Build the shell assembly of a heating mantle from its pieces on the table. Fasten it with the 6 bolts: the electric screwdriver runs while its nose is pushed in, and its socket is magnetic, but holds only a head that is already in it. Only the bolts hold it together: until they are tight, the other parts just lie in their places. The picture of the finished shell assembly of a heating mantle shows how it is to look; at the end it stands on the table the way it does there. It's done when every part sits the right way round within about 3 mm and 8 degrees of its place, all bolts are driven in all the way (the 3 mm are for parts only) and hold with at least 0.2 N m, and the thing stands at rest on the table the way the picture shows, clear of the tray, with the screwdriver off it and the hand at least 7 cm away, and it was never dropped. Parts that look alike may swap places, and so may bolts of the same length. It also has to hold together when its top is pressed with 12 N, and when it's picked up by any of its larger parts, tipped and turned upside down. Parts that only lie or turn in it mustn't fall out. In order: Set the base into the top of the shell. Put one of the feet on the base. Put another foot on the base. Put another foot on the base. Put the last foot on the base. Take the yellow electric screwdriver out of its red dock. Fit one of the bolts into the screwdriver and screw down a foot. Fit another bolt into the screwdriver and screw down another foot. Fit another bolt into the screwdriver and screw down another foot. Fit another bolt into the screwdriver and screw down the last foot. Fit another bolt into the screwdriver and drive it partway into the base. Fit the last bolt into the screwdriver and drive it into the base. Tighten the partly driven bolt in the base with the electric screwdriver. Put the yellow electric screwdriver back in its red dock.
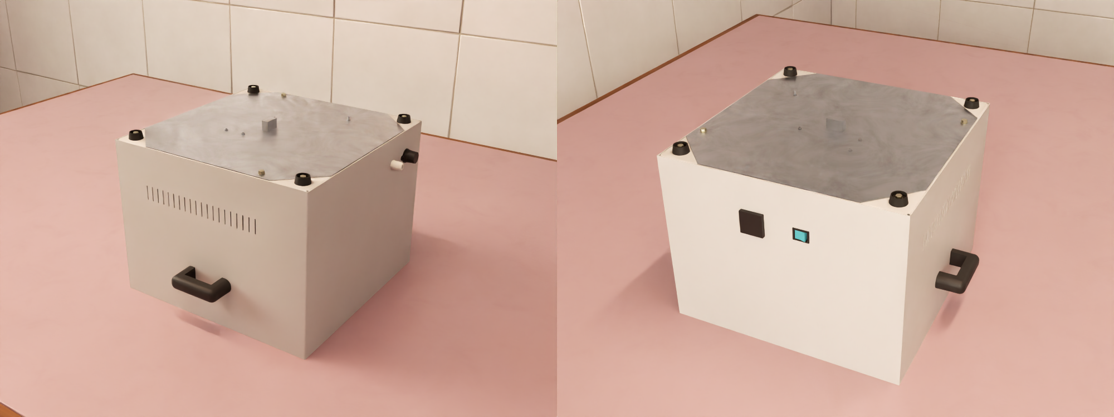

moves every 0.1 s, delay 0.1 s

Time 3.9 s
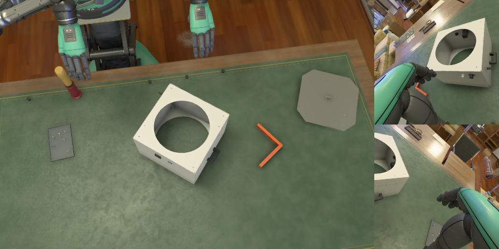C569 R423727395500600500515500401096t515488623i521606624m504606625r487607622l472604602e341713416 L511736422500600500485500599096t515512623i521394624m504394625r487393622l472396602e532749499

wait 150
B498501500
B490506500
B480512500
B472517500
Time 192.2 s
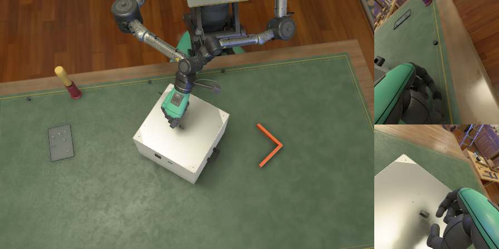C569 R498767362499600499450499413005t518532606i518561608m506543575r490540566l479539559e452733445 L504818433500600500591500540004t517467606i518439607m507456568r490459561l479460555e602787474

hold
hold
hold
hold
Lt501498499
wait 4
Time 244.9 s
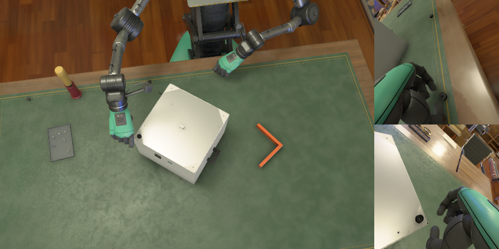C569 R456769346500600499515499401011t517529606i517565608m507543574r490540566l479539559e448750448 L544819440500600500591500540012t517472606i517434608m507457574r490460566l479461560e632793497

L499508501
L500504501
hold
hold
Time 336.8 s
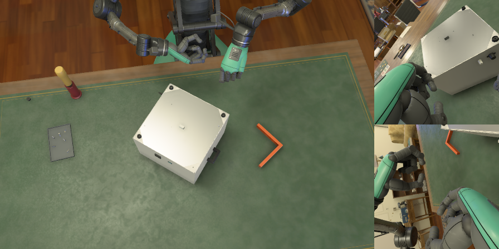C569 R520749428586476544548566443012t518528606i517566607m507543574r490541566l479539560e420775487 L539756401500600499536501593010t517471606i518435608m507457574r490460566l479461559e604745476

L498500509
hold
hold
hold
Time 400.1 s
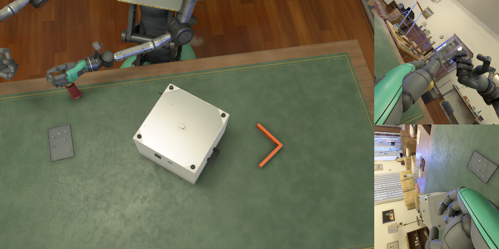C569 R356742402595470491513564424013t518527607i517566608m507544574r490540566l478539560e350763496 L372774418403489521520509598000t564405580i523420605m505416611r487422606l468431591e496789471

hold
hold
hold
Li499513493m500514492r501514492
hold
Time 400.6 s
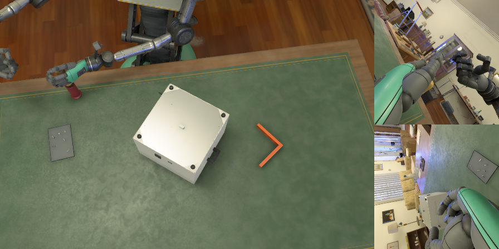C569 R356742402595470491513564424013t518527607i517566608m507544574r490540566l478539560e350763496 L372774418403489521520509598000t564405580i523423603m505419609r487425604l468431591e496789471

L500500500i499512492m500514492r501513492
L499500499i500510491m500512490r500511490
L498500498i500509491m500510490r500509490
Li500508490m500509489r500508489
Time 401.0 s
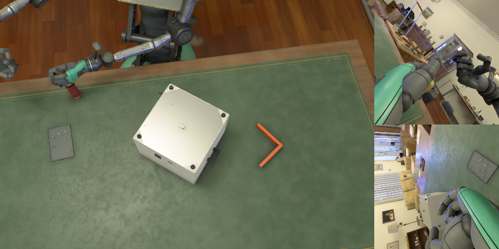C569 R356742402595470491513564424013t518527607i517566608m507544574r490540566l478539560e350763496 L371774417403489521520509598000t564405580i522439592m505438596r487442591l468431591e495789472

L499499497i500499501m500507489r501506489
L499496497m500506489r501506489
L499493497i500497504m500507488r500506489
L499489498i500501499m500500499r500500499l501505496
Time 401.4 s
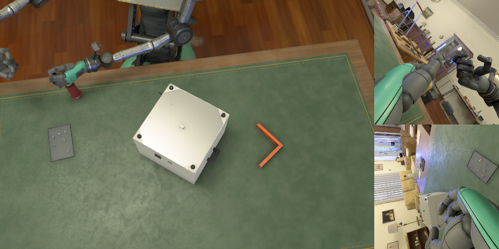C569 R356742402595470491513564424013t518527607i517566608m507544574r490540566l478539560e350763496 L371773416403488521520509598000t565405580i522438592m505446584r488449579l468431591e495788470

L499485499m500501499r500500499
L500481500i500503497m500501498r500501498l501505496
L500484500499500499500i500503497m500501497r500501498l500504498
Li500503496m500502496r500501497l500504497
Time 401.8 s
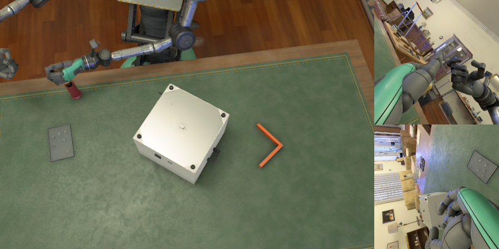C569 R356742402595470491513564424013t518527607i517566608m507544574r490540566l478539560e350763496 L370766416403488521520509598000t565405580i522441589m505447584r488451579l469437587e499785460

Li500503496r500501497l500504497
hold
Li500502497m500502496
L500499500500500500500i500501498m500501498r500501498l500501499
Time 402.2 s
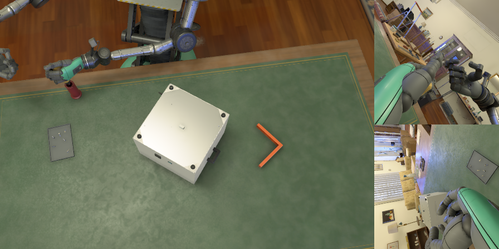C569 R356742402595470491513564424013t518527607i517566608m507544574r490540566l478539560e350763496 L370766416403489521520509598000t565405580i522444587m505449584r488451579l469441584e499784459

Lt499501502i500505496m500501498
Lt495511512i499510491m500503494r500503495l501504498
Lt485521519i499512481m500509489r500505492l503512492
Lt473525518i499512482m500509487r501508486l506517484
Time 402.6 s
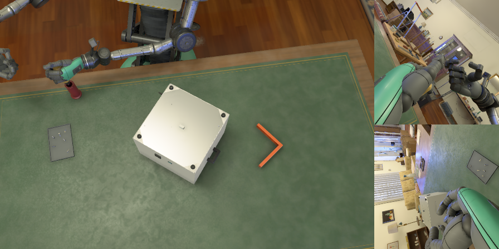C569 R356742402595470491513564424013t518527607i517566608m507544574r490540566l478539560e350763496 L370766416403488521520509598000t560415591i522452581m505454580r488455576l470446581e499785460

Lt475520513i499506485m501506485r501507485l508516478
Lt484511506i499502489r501504489l507511481
Lt491503500i499499489m500500491r501500490l504505481
Lt494503499i499498489m500498491r501499492l502502482
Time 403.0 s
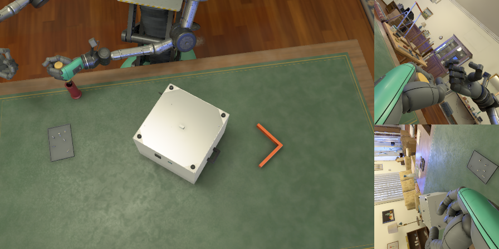C569 R356742402595470491513564424013t518527607i517566608m507544574r490540566l478539560e350763496 L370766416403488521520509598000t535434604i521462575m506464573r490465567l476463568e499785460

Lt496502499i499496488m500496491r501498491l501499482
L500499501t499503499i499496487m500495490r501497490l501497483
L500497500t500501498i500494487m500494489r501496490l501495483
L499492499t499500498i500493486m500493489r501495489l501494483
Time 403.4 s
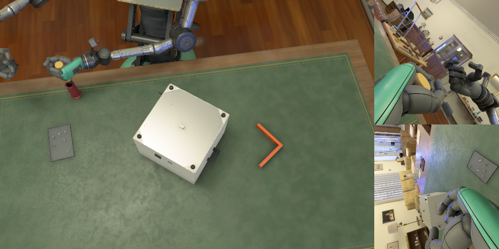C569 R356742402595470491513564424013t518527607i517566608m507544574r490540566l478539560e350763496 L370765416403488521520509598000t534438602i520464573m506466570r490467565l476467563e499784459

L498487498t499500499i500492486m500492489r501494489l501493484
L497480499i500492486m500491489l501492484
L497475498t499497498m500490489r501493489
L498472498i500491486r500492489l502491483
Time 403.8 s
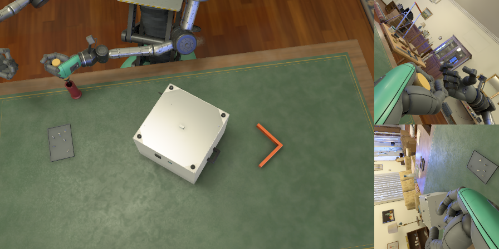C569 R356742402595470491513564424013t518527607i517566608m507544574r490540566l478539560e350763496 L369758415403488521520509598000t534438601i520464572m506466570r491468564l477467563e500779451

L499470499499501498500t499496498
L500471500t500496498
L501473500t500498499l501491482
L501479501t499497500
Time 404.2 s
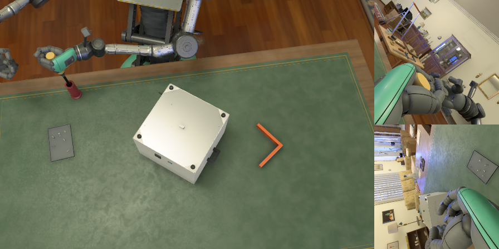C569 R356742402595470491513564424013t518527607i517566608m507544574r490540566l478539560e350763496 L369747415403489521521509597000t535437601i520464571m506466570r491468564l478467563e502770440

L500485501t499497500i499492485
L500492501l501491482
Lt500496500m499490490
L500499500r501491489l501491482
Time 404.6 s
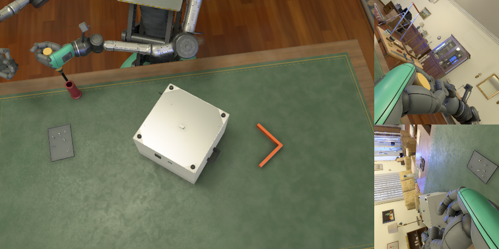C569 R356742402595470491513564424013t518527607i517566608m507544574r490540566l478539560e350763496 L369743415403489522521509597000t536438604i520464571m505466569r491468564l478468562e502767438

hold
Lt499494497
Lt499493496
Lt499492495m499489490
Lt499492495
Lt499492494
Ll501491482
Lt498492494
Lt498492495m500489491
Lt498492495
hold
Lt498492495
hold
Lt498491495
hold
Ll500491482
hold
Lt498491494r500491490
Li499492485
hold
Lt498491493
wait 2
Lt498491494
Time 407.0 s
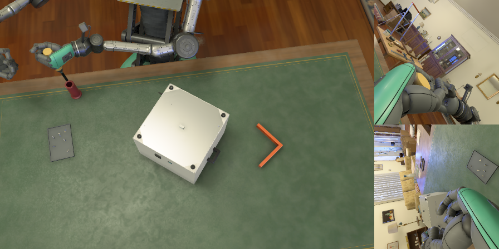C569 R356742402595470491513564424013t518527607i517566608m507544574r490540566l478539560e350763496 L369743415403489522521509597000t536435602i519464571m505466570r491468564l478468561e502767438

hold
hold
hold
Lt498491495
hold
hold
hold
Lm499489491
hold
Li500492485
hold
Lt498490493l500491483
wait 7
L500497501t498490493
L500490501i500492484
L501480501e501483487
L502463500r499491490e501468478
L502451500e502453472
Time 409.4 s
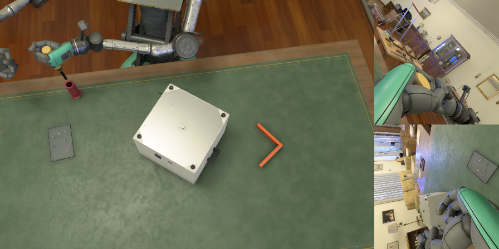C569 R356742402595470491513564424013t518527607i517566608m507544574r490540566l478539560e350763496 L369737415403489522521509597000t536435602i520464571m505466570r491468564l478468561e502760433

L502450500e501447474
L500457501e502438477
L499469501e502436481
L500480500m500489490e502445488
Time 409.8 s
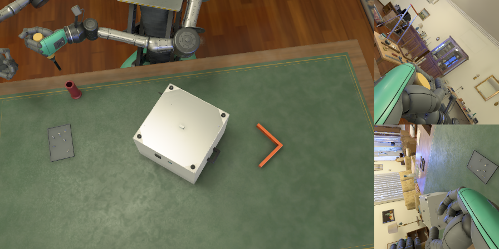C569 R356742402595470491513564424013t518527607i517566608m507544574r490540566l478539560e350763496 L369718415403489522521509597000t536435602i520464571m505466570r490468564l478468561e503737424

L501491499e501468495
Lr500492489
Lt498490493
hold
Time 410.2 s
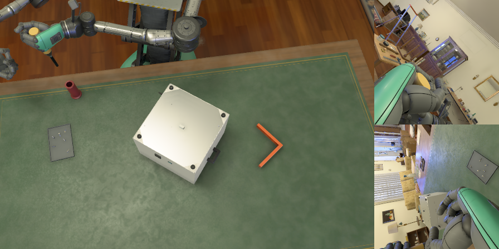C569 R356742402595470491513564424013t518527607i517566608m507544574r490540566l478539560e350763496 L369715415403489522521509597000t536435602i519464571m506466570r490468564l478468561e503729423

hold
Lr500491490 B500500501
Li501492484 B500500508
B500500520
B500500532
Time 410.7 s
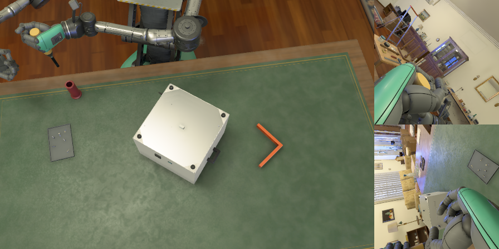C569 R359742399595470493515564425013t518527607i517566608m507544574r490540566l478539560e350763493 L372715413402490519518509598000t536435601i520464571m506466570r491468564l478468561e506729424

B500500544
B500500554
B500500563
B500500571
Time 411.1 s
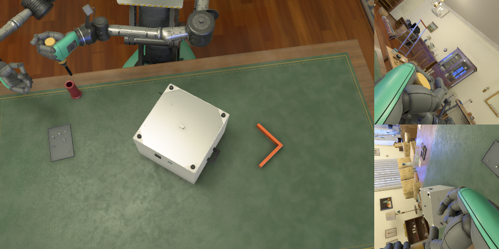C569 R378742385595470507526564428013t518527607i517566608m507544574r490540566l478539560e355763477 L388715400401490504503509600000t536435601i520464571m506466570r491468564l478468561e519729431

Li500492484 B500500577
B500500579
B500500580
B500500580
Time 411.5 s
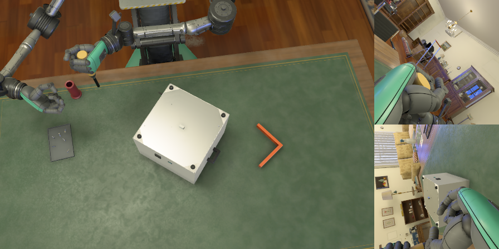C569 R406742370592470526540564434013t518527607i517566608m507544574r490540566l478539560e363763459 L413715387402490485484509598000t536435601i520464571m506466570r491468564l478468561e533729441

B500500576
B500500571
B500500563
B500500554
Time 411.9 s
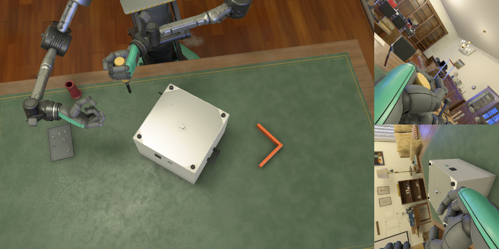C569 R439742361584470545553564445013t518527607i517566608m507544574r490540566l478539560e379763438 L442715380407490464463509592000t536435601i520464571m506466570r491468564l478468561e548729459

Lt497492495 B500500544
Lt498498499l499491483 B500500533
Lt498500500 B500500520
Lt498500500
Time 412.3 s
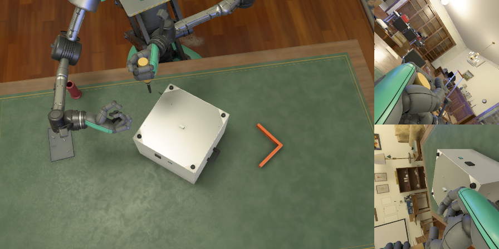C569 R458742359578470555559564451013t518527607i517566608m507544574r490540566l478539560e391763427 L459715378412490453452509587000t536436602i520464571m506466570r491468563l477469561e555729471

Lm500489491
Ll500491483
hold
hold
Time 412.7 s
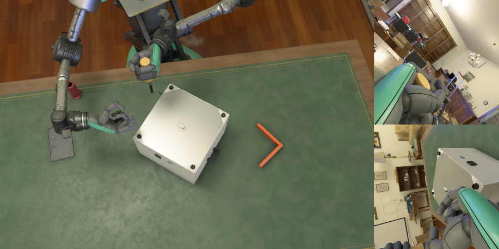C569 R458742359578470555559564451013t518527607i517566608m507544574r490540566l478539560e391763427 L459715378413490453452509587000t536437603i520465571m506466570r491468563l477469561e555729472

hold
Lm499489491
Ll501490483
hold
hold
hold
hold
Lr501491491
Ll500491484
hold
hold
hold
hold
Lm500489491r500491491
hold
hold
hold
hold
hold
Lr499491490
hold
hold
hold
hold
Li500492485
hold
hold
Lt499498499
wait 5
Lr500491491
hold
hold
hold
hold
Lm499489492
hold
Ll500490484
hold
hold
Lm500489491
Lr500491490
hold
R499500501t500501500
R494503501498500503500
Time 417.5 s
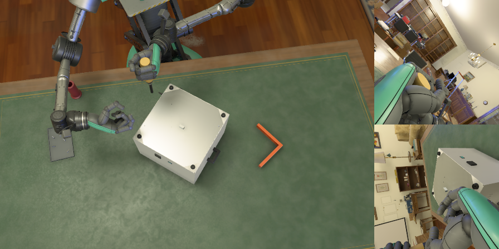C569 R458742359578470555559564451013t518527607i517566608m507544574r490540566l478539560e391763427 L459715378412490453452509587000t536437603i520465571m505466570r491468563l478469561e555729472

R486506502495500506500t500502500i500498500
R473513505491499512500t500502499i500498499r500500499l501500499
R462518508487499517500t500502499i500498499m500500497r500500497l501501498 Ll500490485
R456520510485499520500t500502499i500498499l501500497
